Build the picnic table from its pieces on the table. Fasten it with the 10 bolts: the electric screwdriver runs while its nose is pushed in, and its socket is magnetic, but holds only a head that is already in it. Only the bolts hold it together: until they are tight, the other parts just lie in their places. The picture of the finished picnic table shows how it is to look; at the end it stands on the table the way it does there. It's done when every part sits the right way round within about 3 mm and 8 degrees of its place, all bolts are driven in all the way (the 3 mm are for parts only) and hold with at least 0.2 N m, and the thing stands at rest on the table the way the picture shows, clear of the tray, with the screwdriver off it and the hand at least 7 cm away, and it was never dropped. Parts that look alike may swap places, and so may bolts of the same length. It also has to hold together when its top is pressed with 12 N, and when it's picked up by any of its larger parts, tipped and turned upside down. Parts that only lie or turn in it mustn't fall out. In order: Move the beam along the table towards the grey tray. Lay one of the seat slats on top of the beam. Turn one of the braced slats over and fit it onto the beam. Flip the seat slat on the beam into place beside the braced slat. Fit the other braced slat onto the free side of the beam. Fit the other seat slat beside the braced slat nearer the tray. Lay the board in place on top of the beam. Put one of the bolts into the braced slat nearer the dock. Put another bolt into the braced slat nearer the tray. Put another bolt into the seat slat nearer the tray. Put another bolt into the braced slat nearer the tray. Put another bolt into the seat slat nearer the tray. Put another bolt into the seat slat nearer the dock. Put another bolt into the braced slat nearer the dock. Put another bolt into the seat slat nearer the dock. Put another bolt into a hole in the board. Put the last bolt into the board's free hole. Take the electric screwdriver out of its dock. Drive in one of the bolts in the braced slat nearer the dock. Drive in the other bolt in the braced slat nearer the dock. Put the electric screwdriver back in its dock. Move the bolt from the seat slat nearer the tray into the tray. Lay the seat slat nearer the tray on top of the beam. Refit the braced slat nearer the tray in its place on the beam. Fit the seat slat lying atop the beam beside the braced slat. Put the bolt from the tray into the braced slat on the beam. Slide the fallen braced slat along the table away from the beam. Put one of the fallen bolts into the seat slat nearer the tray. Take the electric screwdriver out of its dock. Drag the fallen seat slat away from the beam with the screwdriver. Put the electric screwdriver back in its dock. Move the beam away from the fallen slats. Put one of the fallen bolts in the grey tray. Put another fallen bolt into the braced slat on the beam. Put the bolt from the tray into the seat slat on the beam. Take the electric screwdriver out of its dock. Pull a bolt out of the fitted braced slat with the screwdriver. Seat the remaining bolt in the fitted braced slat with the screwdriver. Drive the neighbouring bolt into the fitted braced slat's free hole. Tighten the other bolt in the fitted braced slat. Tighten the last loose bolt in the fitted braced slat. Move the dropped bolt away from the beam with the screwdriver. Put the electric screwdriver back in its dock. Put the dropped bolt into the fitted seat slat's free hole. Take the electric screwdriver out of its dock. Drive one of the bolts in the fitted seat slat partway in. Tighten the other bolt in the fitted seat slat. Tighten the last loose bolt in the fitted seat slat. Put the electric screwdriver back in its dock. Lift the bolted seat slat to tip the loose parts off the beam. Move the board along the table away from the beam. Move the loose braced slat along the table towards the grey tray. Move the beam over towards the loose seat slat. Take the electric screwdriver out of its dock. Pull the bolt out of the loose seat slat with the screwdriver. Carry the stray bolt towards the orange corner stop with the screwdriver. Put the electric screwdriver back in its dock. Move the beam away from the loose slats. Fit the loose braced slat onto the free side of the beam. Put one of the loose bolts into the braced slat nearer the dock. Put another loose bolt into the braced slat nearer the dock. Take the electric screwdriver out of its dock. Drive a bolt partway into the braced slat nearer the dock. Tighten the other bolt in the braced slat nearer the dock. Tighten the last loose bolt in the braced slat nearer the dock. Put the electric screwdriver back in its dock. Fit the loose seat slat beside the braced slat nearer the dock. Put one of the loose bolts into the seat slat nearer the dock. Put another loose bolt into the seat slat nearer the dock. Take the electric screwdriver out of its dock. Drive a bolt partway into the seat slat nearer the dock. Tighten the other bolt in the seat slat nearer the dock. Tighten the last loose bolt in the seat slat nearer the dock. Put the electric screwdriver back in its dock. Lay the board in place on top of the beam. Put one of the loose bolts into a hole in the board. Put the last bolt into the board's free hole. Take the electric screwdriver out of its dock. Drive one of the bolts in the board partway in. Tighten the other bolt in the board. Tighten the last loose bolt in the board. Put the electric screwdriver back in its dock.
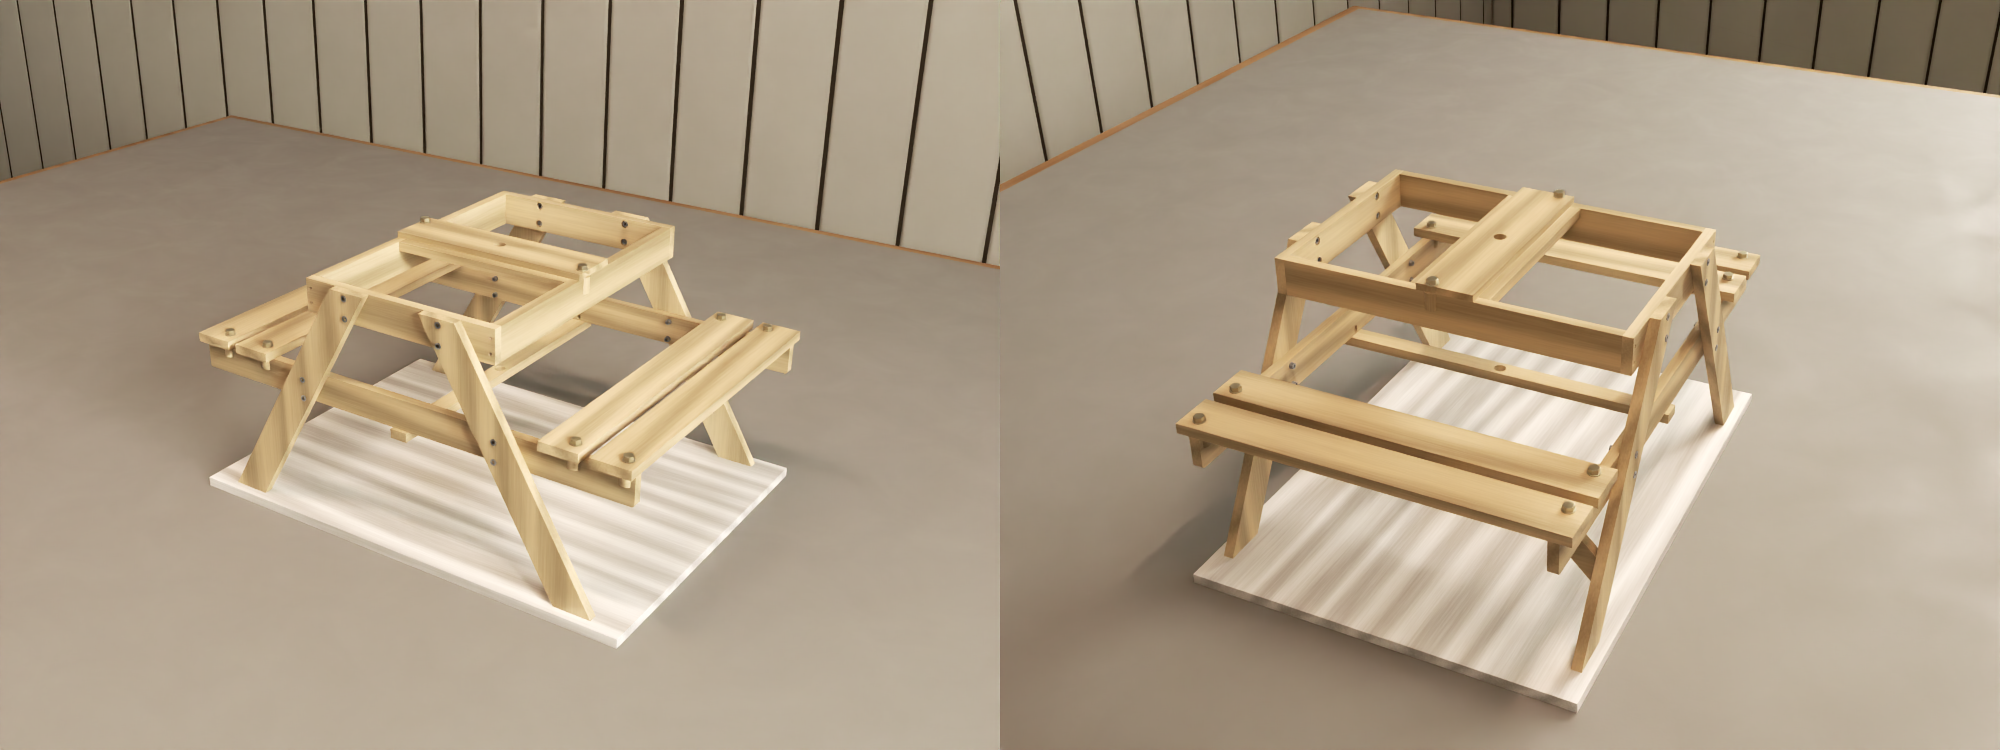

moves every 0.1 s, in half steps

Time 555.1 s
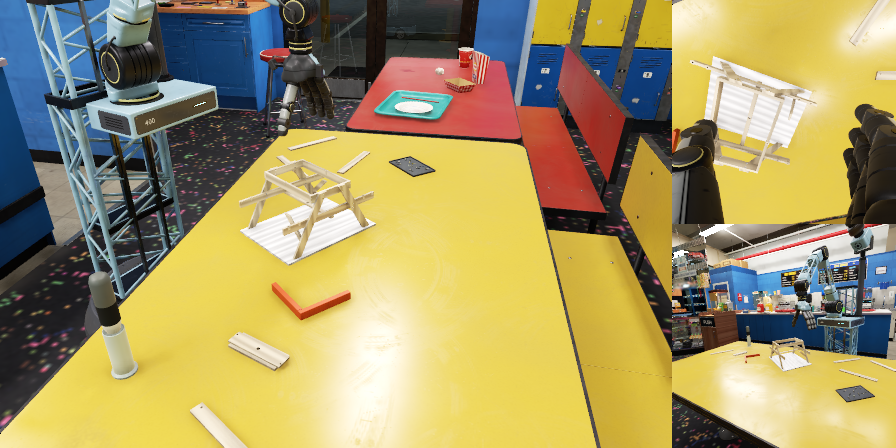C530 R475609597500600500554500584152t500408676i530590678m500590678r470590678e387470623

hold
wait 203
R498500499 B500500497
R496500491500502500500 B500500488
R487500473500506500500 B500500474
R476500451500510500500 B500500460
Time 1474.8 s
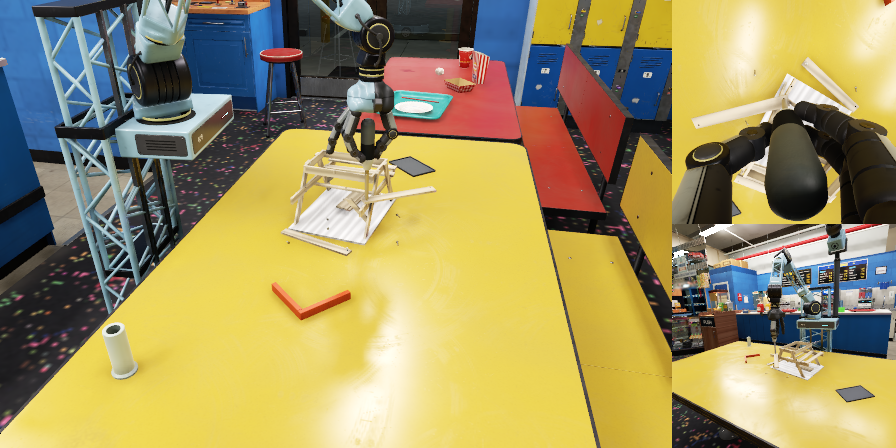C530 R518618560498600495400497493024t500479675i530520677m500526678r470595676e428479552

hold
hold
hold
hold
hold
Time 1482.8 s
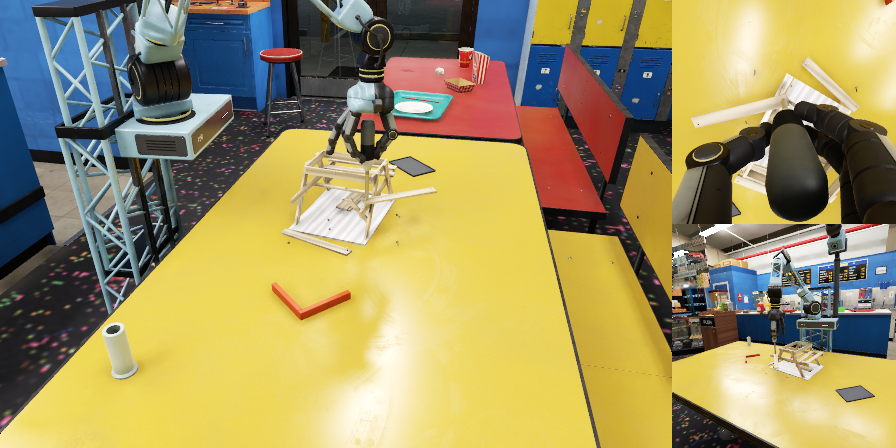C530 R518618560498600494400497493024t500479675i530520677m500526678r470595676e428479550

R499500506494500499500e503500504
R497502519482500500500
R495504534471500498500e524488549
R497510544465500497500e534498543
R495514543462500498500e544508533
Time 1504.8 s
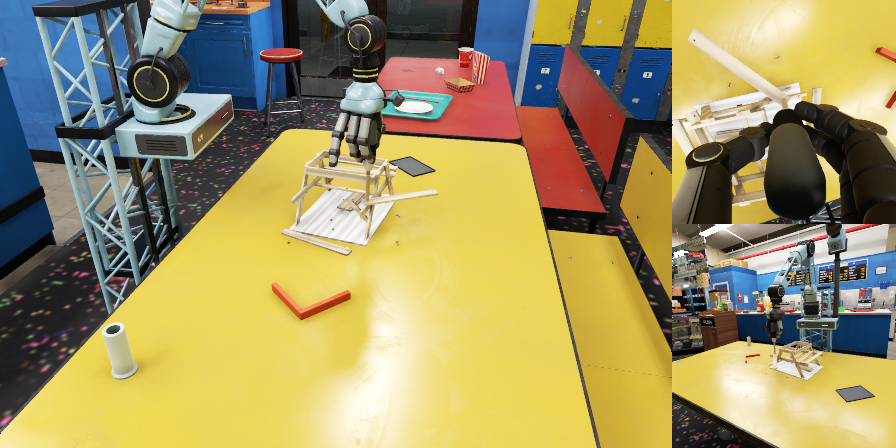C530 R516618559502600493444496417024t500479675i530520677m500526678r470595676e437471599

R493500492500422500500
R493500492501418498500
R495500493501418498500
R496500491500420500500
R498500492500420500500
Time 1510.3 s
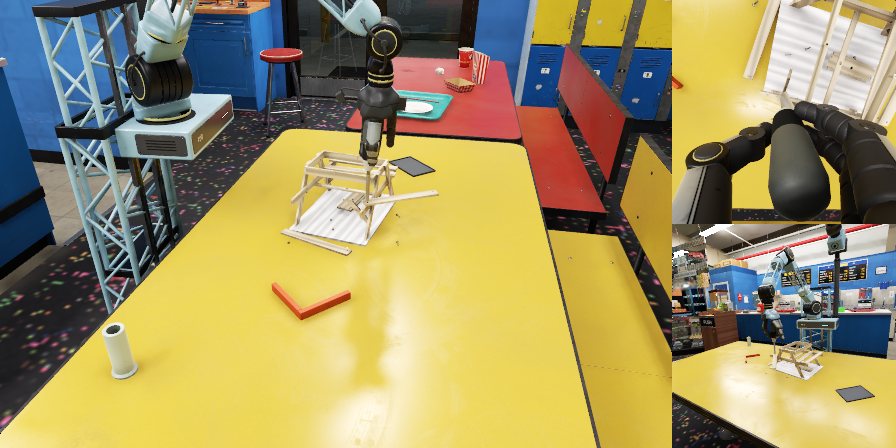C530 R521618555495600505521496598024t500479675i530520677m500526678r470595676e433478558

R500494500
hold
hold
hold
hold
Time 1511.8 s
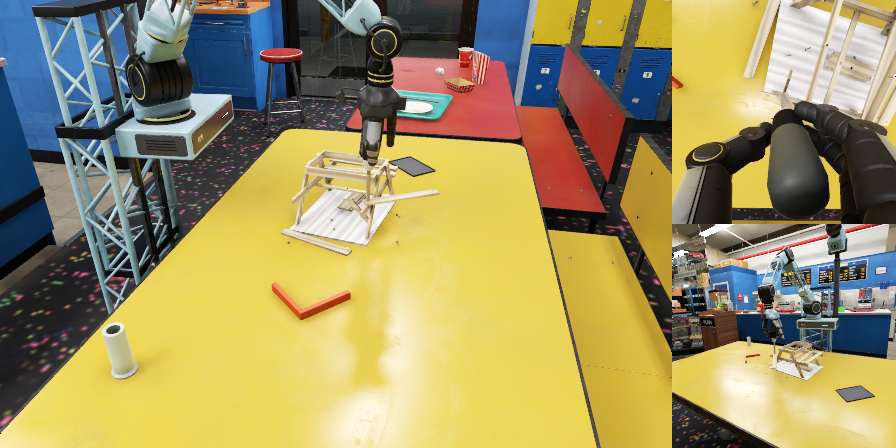C530 R521618555495600505521496598024t500479675i530520677m500526678r470595676e433478558

hold
hold
hold
Rm500480493
hold
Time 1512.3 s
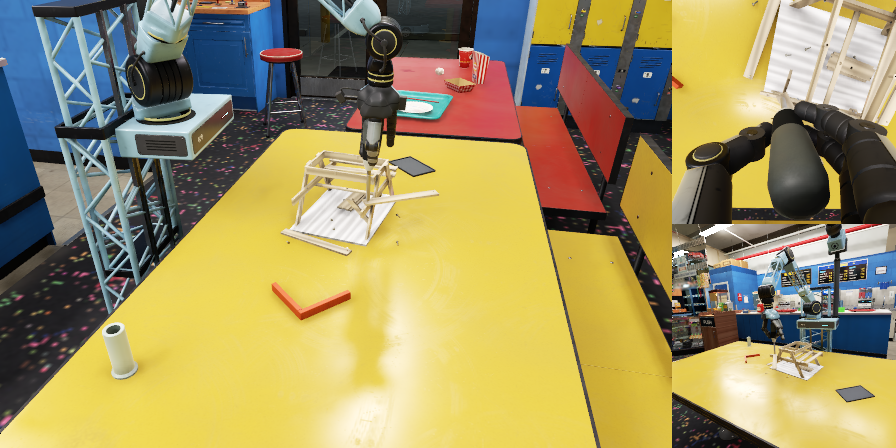C530 R521618555495600505521496598024t500479675i530520677m500526678r470595676e433478558

hold
hold
hold
hold
hold
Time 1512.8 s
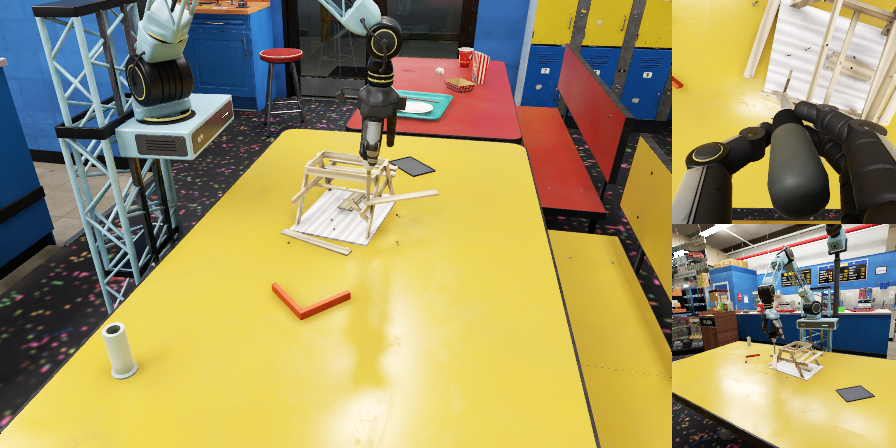C530 R521618555495600505521496598024t500479675i530520677m500526678r470595676e433478558

hold
hold
hold
hold
hold
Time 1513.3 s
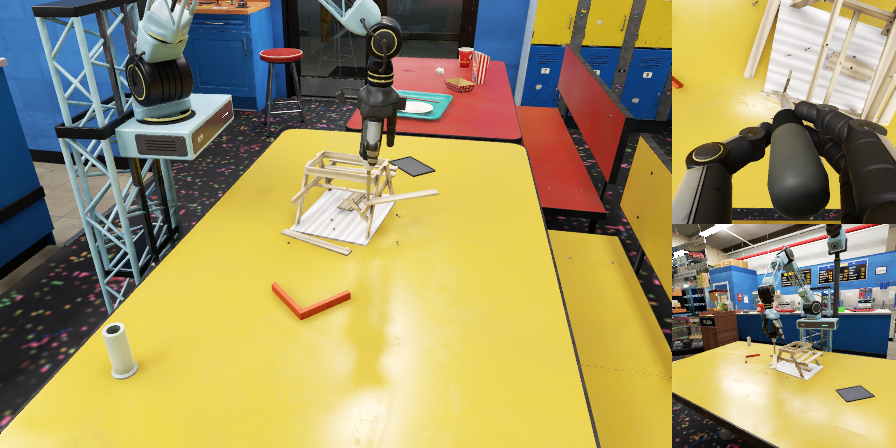C530 R521618555495600505521496598024t500479675i530520677m500526678r470595676e433478558

hold
hold
hold
hold
hold
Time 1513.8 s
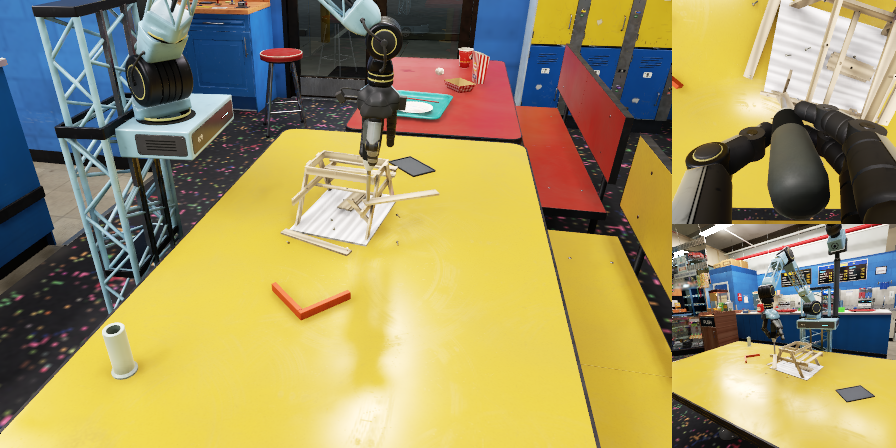C530 R521618555495600505521496598024t500479675i530520677m500526678r470595676e433478558

hold
hold
hold
hold
hold
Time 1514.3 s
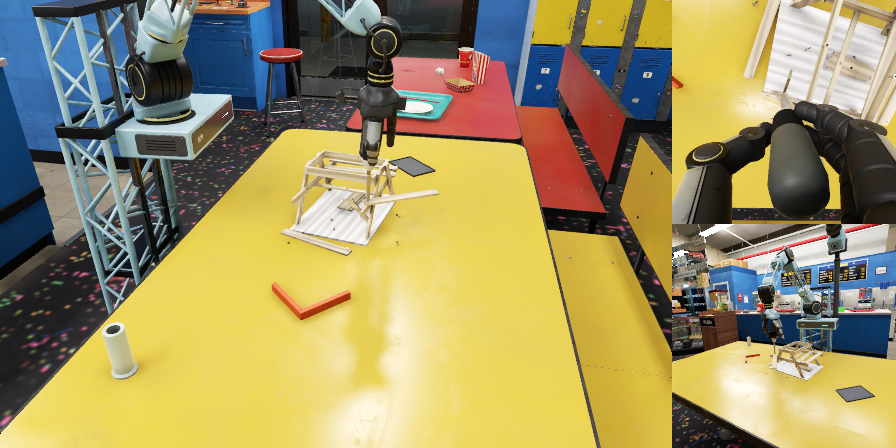C530 R521618555495600505521496598024t500479675i530520677m500526678r470595676e433478558

hold
hold
hold
hold
hold
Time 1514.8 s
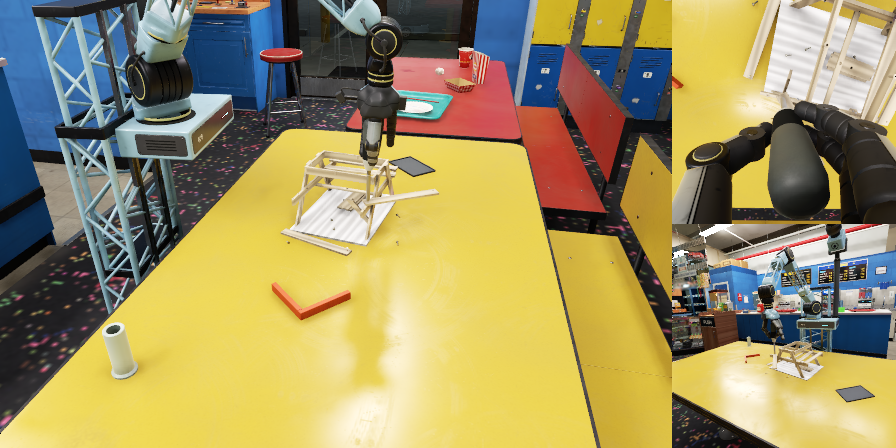C530 R521618555495600505521496598024t500479675i530520677m500526678r470595676e433478558

hold
hold
hold
hold
hold
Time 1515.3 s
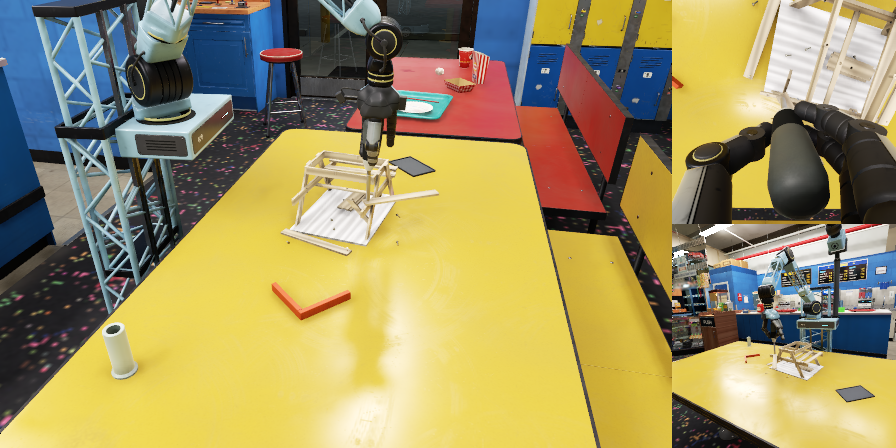C530 R521618555495600505521496598024t500479675i530520677m500526678r470595676e433478558

hold
hold
hold
hold
hold
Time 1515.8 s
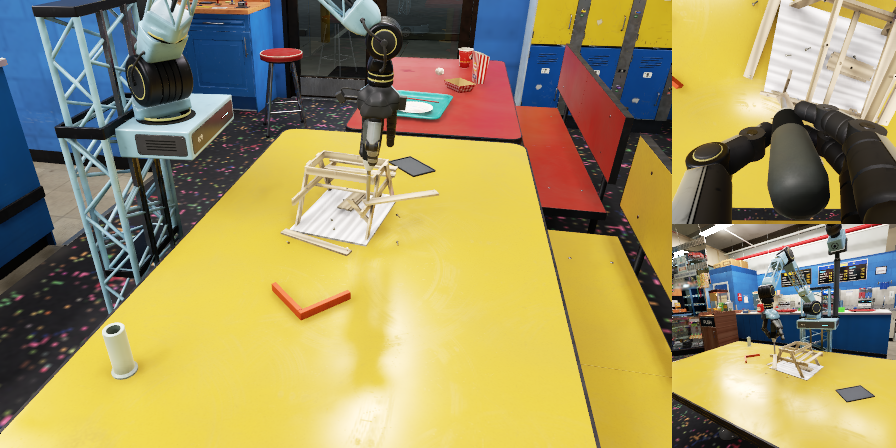C530 R521618555495600505521496598024t500479675i530520677m500526678r470595676e433478558

R500498500501500503500
R500500500
hold
hold
R513500498502500510500i500479491
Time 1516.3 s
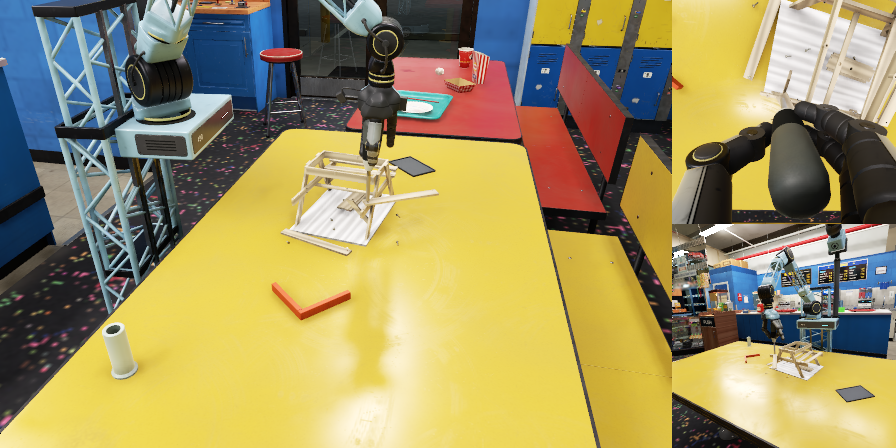C530 R521618555493600505521496598024t500479675i530520677m500526678r470595676e434479558

R528504495506500523500
R540508492507500533500
R543512491506500535500
R544516494505500537500
R542518493507500538500
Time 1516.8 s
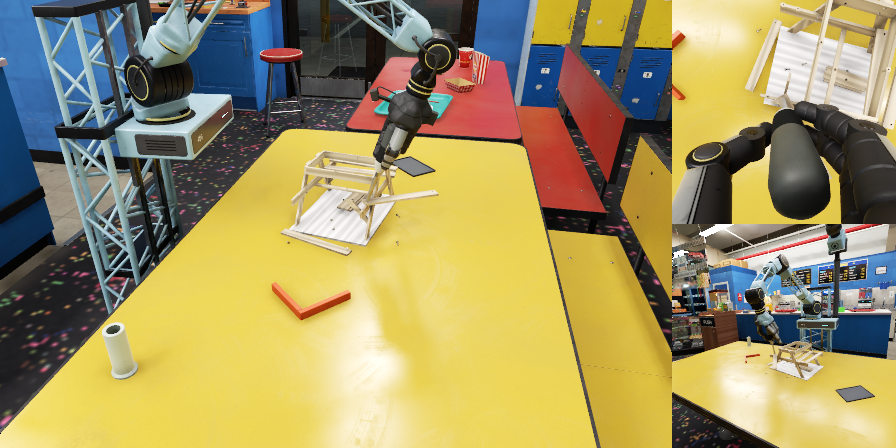C530 R532620553464593511522497598023t500479675i530520677m500526678r470595676e454496552

R530512495505500525500
R510498498
R495482502499500497500
R491476500499500493500
R494482499498500495500
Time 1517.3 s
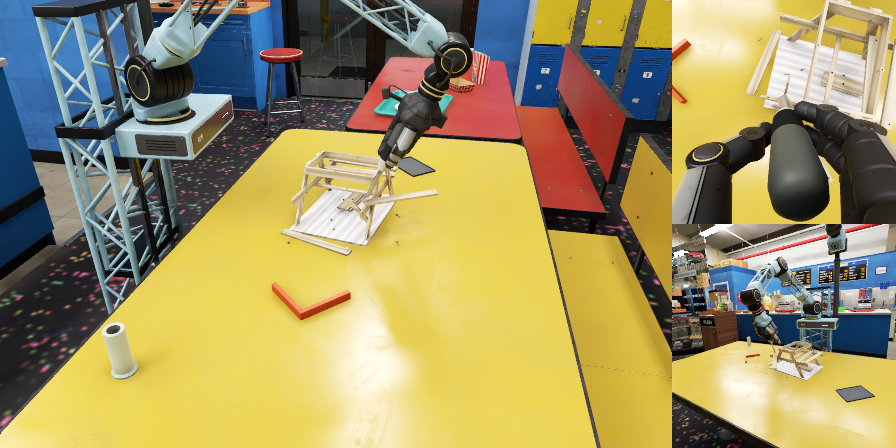C530 R533619553459590512522497598024t500479675i530520677m500526678r470595676e460501551

R497490501499500497500
hold
R500498500
hold
hold
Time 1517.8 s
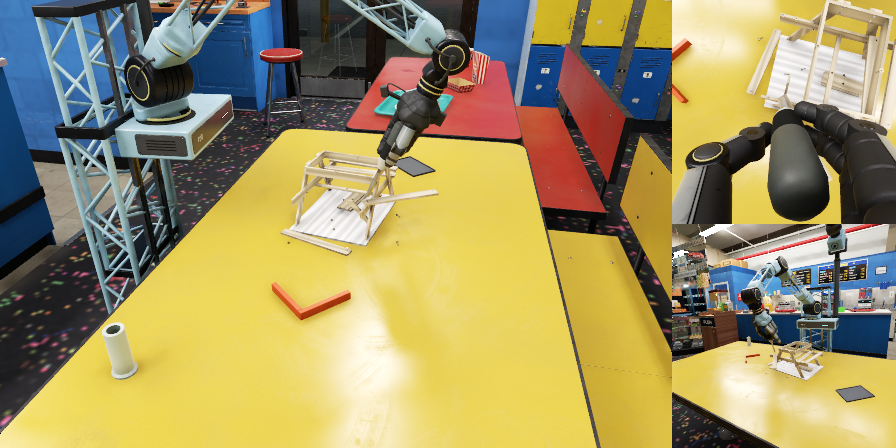C530 R533618553460591512522497598024t500479675i530520677m500526678r470595676e459500551

hold
hold
hold
hold
hold
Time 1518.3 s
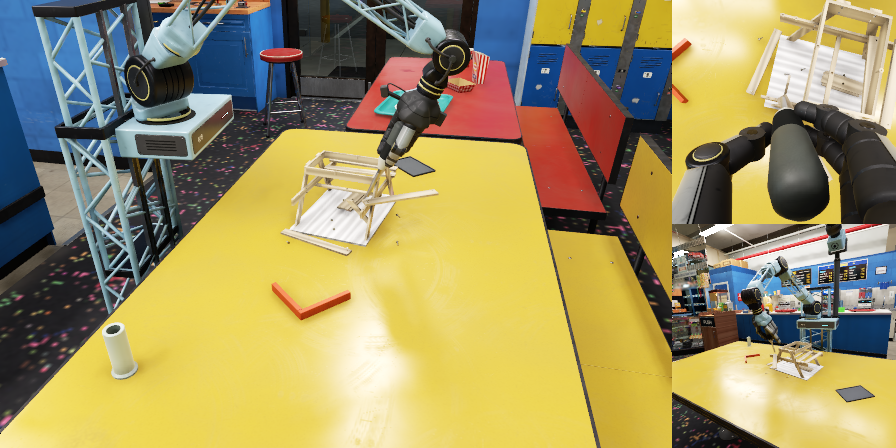C530 R533618553460591512522497598024t500479675i530520677m500526678r470595676e459500551

hold
hold
hold
hold
hold
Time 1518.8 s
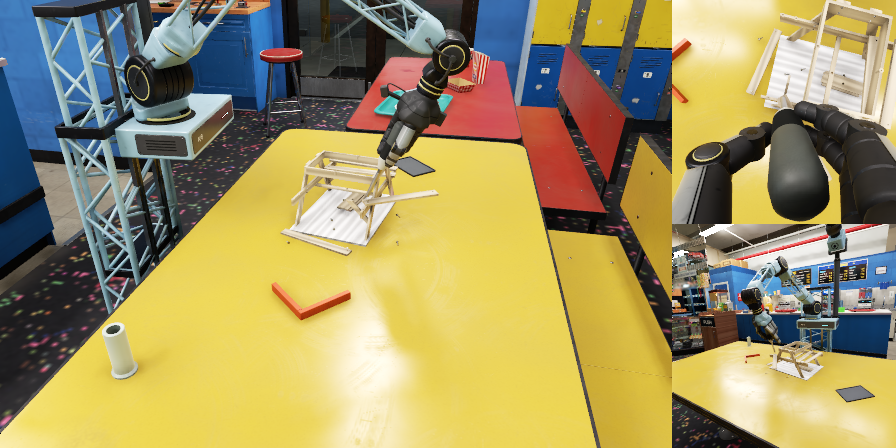C530 R533618553460591512522497598024t500479675i530520677m500526678r470595676e459500551

hold
hold
hold
hold
hold
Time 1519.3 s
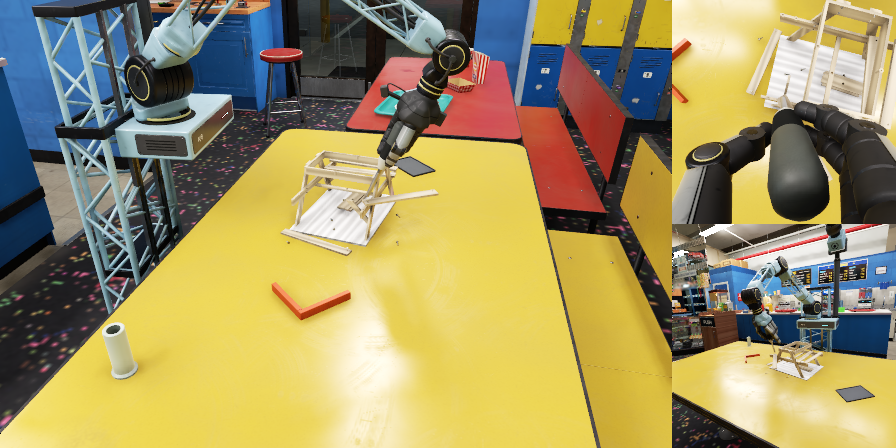C530 R533618553460591512522497598024t500479675i530520677m500526678r470595676e459500551

hold
hold
hold
Rt500524489
hold
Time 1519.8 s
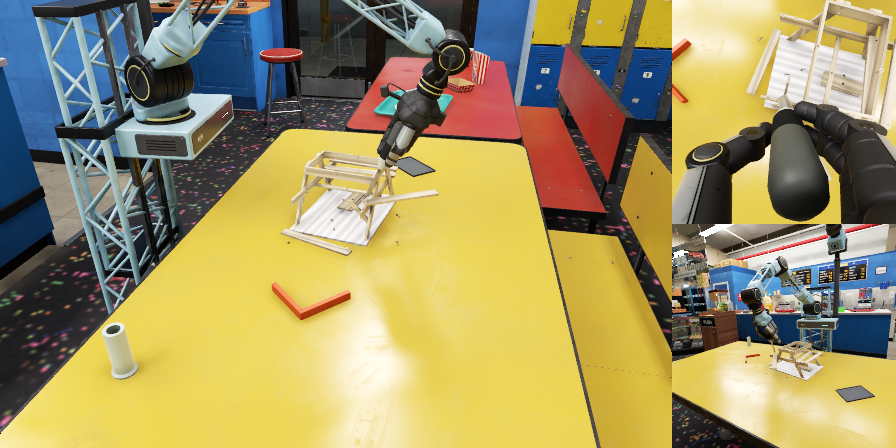C530 R533618553460591512522497598024t500479675i530520677m500526678r470595676e459500551

hold
hold
hold
hold
hold
